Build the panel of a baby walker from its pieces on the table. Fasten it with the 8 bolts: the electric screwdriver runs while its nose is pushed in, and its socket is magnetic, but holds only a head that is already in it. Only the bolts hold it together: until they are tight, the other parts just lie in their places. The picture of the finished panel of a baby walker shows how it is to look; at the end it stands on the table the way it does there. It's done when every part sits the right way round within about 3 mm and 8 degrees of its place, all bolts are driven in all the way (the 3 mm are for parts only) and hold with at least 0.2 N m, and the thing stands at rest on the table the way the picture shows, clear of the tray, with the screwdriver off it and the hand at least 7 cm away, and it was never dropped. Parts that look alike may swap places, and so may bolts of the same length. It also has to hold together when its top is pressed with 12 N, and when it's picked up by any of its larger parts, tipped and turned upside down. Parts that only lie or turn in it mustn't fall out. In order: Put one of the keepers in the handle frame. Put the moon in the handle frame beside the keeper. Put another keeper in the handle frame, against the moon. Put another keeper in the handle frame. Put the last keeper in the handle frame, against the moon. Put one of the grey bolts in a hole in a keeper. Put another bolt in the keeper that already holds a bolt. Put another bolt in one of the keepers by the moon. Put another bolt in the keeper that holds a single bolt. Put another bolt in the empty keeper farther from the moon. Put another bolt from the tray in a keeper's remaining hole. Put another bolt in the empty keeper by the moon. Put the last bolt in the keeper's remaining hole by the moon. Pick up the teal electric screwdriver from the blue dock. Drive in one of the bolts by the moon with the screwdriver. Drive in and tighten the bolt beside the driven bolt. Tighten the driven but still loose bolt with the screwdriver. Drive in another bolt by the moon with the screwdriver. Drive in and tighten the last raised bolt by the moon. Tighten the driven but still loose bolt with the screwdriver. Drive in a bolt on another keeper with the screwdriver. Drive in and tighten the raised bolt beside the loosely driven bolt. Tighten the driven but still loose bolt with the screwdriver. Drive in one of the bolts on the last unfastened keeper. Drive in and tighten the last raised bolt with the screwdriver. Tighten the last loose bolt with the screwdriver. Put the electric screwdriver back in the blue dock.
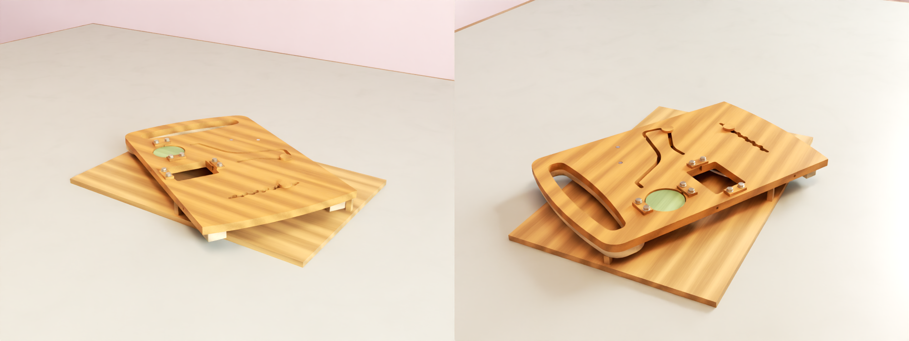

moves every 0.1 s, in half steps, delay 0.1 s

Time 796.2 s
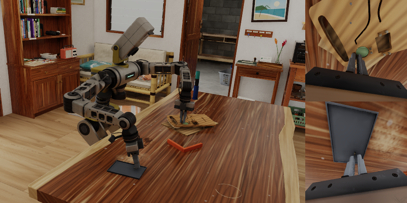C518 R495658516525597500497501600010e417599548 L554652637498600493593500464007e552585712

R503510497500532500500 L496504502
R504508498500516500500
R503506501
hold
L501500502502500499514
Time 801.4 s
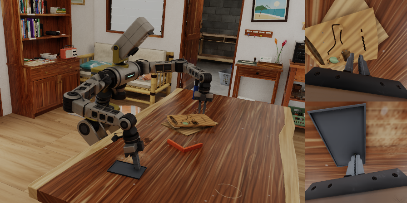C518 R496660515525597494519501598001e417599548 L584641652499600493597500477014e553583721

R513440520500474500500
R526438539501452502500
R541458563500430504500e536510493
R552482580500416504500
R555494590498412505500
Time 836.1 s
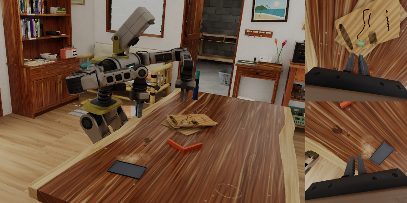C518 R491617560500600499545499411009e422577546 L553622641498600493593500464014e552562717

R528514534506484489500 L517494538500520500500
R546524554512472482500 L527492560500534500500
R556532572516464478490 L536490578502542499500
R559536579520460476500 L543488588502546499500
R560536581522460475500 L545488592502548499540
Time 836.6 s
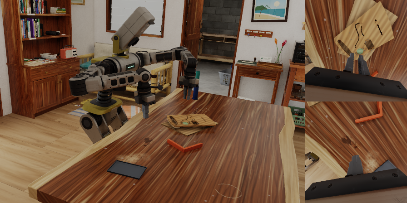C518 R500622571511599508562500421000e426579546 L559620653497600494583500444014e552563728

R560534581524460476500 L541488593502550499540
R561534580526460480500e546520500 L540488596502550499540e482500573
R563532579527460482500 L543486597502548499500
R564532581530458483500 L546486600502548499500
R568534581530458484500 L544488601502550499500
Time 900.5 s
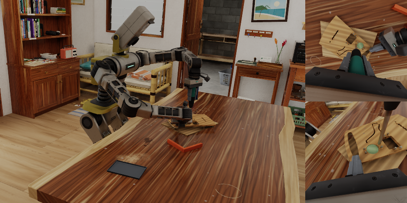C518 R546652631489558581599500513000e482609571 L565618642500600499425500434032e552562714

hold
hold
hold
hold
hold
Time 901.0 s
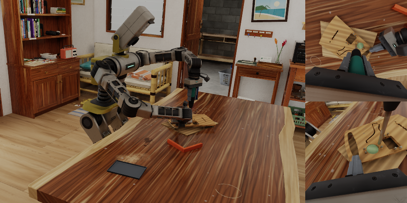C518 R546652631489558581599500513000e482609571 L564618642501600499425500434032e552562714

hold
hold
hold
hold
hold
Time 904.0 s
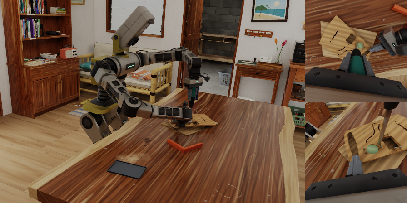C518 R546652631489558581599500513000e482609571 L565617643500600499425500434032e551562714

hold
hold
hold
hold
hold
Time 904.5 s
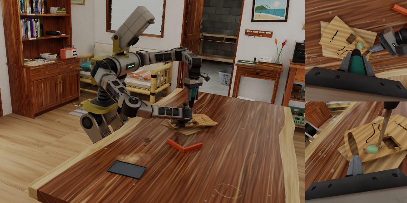C518 R546652631489558581599500513000e482609571 L565617643500600499425500434032e551562714

hold
hold
hold
hold
hold
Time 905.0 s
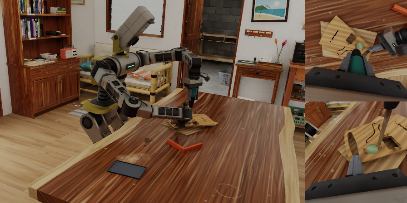C518 R546652631489558581599500513000e482609571 L565617643500600499425500434032e551562714

hold
hold
hold
hold
hold
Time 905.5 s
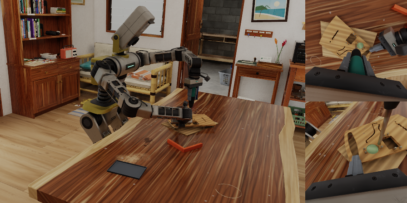C518 R546652631489558581599500513000e482609571 L565617643500600499425500434032e551562714

hold
hold
hold
hold
hold
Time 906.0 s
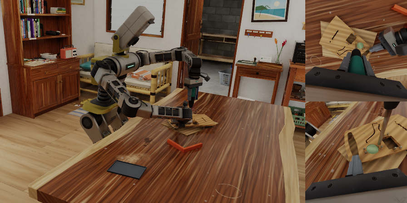C518 R546652631489558581599500513000e482609571 L565617643500600499425500434032e551562714

hold
hold
hold
hold
hold
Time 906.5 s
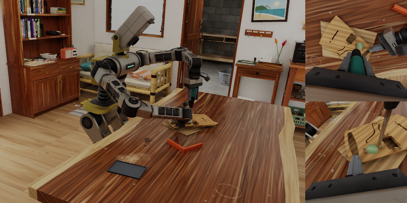C518 R546652631489558581599500513000e482609571 L565617643500600499425500434032e551562714

hold
hold
hold
hold
hold
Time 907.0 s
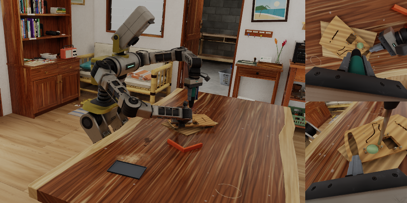C518 R546652631489558581599500513000e482609571 L565617643500600499425500434032e551562714

hold
hold
hold
hold
hold
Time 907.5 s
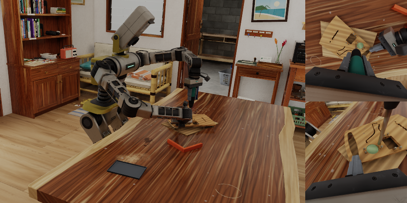C518 R546652631489558581599500513000e482609571 L565617643500600499425500434032e551562714

hold
hold
hold
hold
L500502500
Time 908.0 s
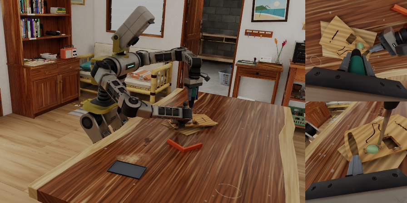C518 R546652631489558581599500513000e482609571 L565617643500600499425500434032e551562714

L500500500
L500496500
L501490497
L501486493
L501486487
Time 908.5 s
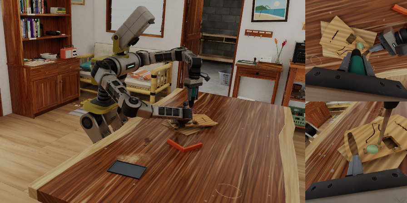C518 R546652631489558581599500513000e482609571 L565617642500600500425500434032e551562714

L502494484
L505500487
L505502491
L500504496
L499506498
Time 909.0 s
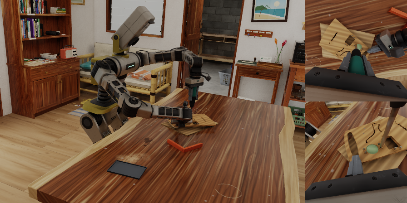C518 R546652631489558581599500513000e482609571 L565616639500600500425500434032e551561710

L500506500
hold
L502506499
L503508501
L503508501
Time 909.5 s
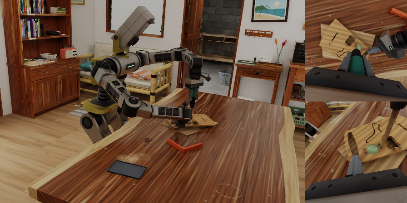C518 R546652631489558581599500513000e482609571 L566616639501600500425501434032e551562710

L503508501
L503510501
L503512501
hold
L502508499
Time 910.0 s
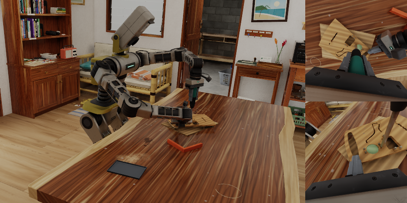C518 R546652631489558581599500513000e482609571 L566617639500600499425500434032e551562710

L497504499
L495500498
L495500498
hold
hold
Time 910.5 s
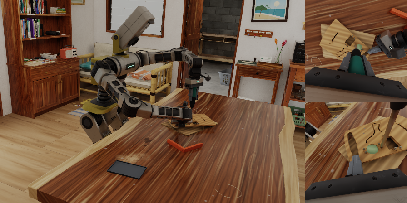C518 R546652631489558581599500513000e482609571 L565616639502600500425501434032e551562710

L498504501
L498506501
L498508501
hold
hold
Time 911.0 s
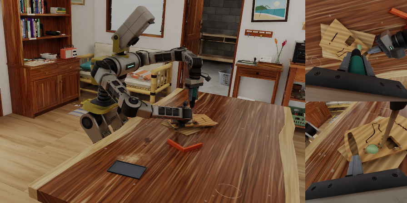C518 R546652631489558581599500513000e482609571 L565617639502600500425501434032e551562710

hold
hold
hold
hold
L498504501
L500502500
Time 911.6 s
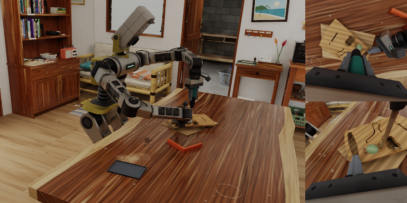C518 R546652631489558581599500513000e482609571 L565617639502600500425501434032e551562710

hold
hold
L500506500
L502506499
L504508500
L504508500
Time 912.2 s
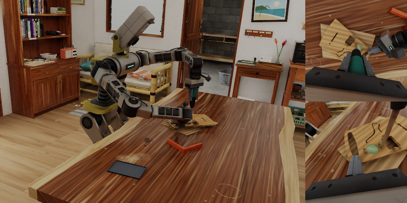C518 R546652631489558581599500513000e482609571 L566616639501600500425501434032e551562710

L504510500
L503510501
L501510502
hold
L498506501
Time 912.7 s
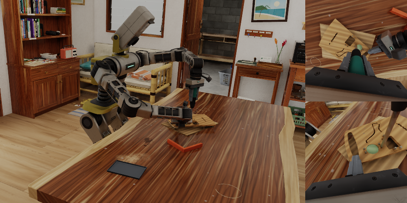C518 R546652631489558581599500513000e482609571 L566617639500600499425500434032e551562710

L496500500
L493500499
L495502498
L497502499
L500502500
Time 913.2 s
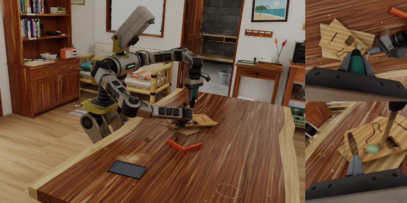C518 R546652631489558581599500513000e482609571 L565617639501600500425501434032e551562710

hold
L500504500
hold
hold
hold
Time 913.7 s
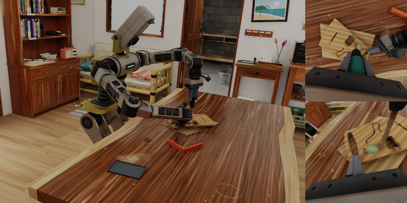C518 R546652631489558581599500513000e482609571 L565617639501600500425500434032e551562710

hold
hold
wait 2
L500506500
L500510500
L500514500
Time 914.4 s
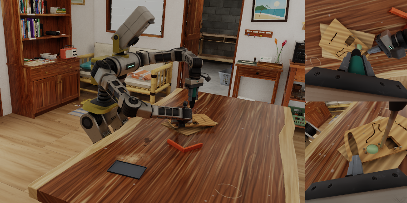C518 R546652631489558581599500513000e482609571 L565617639501600500425500434032e551562710

L498514501
L498514501
hold
L500512500
hold
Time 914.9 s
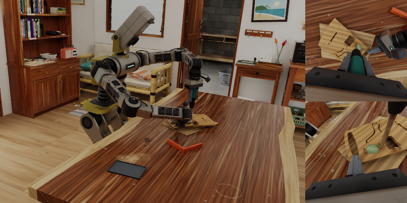C518 R546652631489558581599500513000e482609571 L565618639501600499425500434032e551562710

hold
hold
hold
hold
hold
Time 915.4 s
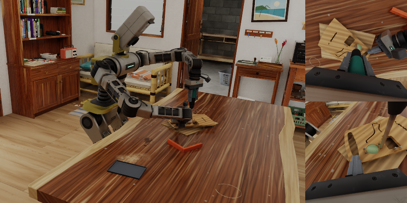C518 R546652631489558581599500513000e482609571 L565618639501600499425500434032e551563710

hold
hold
hold
L500506500
L501502502
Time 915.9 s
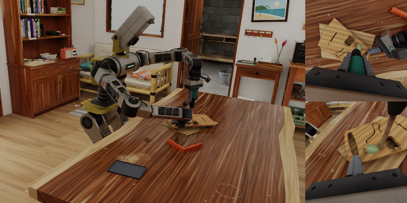C518 R546652631489558581599500513000e482609571 L565618639501600499425500434032e551563710

L501500502
L501500502
hold
hold
hold
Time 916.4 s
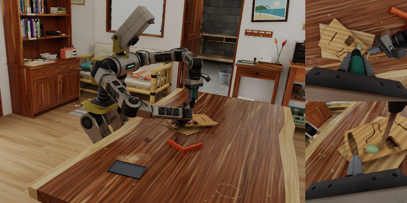C518 R546652631489558581599500513000e482609571 L565617639501600499425500434032e551562710

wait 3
L501504502
L501510502
L500518500
L500518500
L500516500
hold
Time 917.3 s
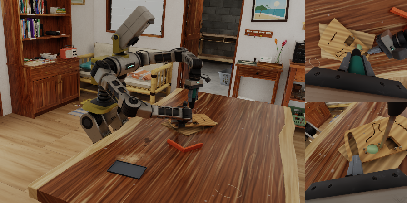C518 R546652631489558581599500513000e482609571 L565618639501600499425500434032e551563710

hold
hold
hold
hold
hold
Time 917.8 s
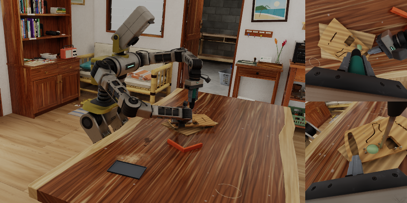C518 R546652631489558581599500513000e482609571 L565618639501600499425500434032e551563710

hold
hold
hold
hold
L500512500
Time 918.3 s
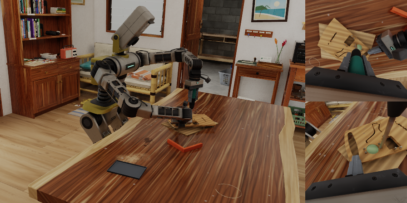C518 R546652631489558581599500513000e482609571 L565619639501600499425500434032e551563710

hold
hold
hold
hold
hold
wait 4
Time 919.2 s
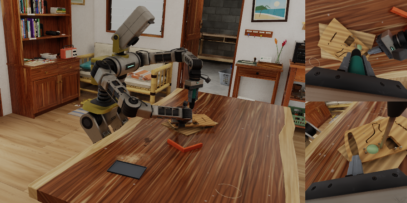C518 R546652631489558581599500513000e482609571 L565619639501600499425500434032e551563710

hold
hold
hold
hold
hold
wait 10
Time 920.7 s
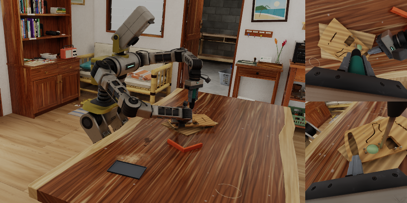C518 R546652631489558581599500513000e482609571 L565619639501600499425500434032e551563710

hold
hold
hold
hold
hold
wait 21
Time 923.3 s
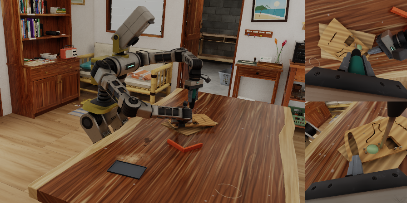C518 R546652631489558581599500513000e482609571 L565619639501600499425500434032e551563710

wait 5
L500508500
L502502499
L501494497
L499492498
L500490500
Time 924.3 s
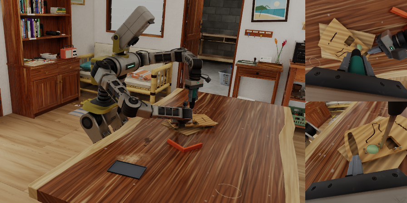C518 R546652631489558581599500513000e482609571 L565618639501600500425500434032e551563710

L500486504
L498484510
L496492517
L496498517
L498504510
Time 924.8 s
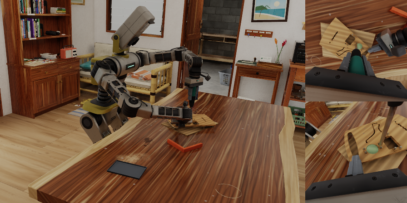C518 R546652631489558581599500513000e482609571 L565616640501600499425500434032e551562712

L500508504
L501510502
L500508500
L500510500
L500510500
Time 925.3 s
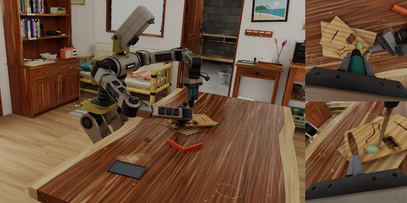C518 R546652631489558581599500513000e482609571 L564617642500600499425500434032e551562714

L500510500
hold
hold
hold
L500508500
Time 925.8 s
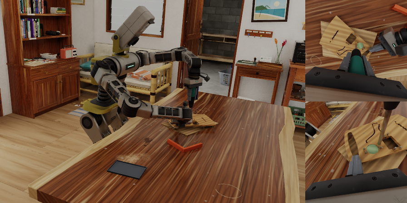C518 R546652631489558581599500513000e482609571 L564617642501600500425500434032e552562714

hold
hold
hold
hold
hold
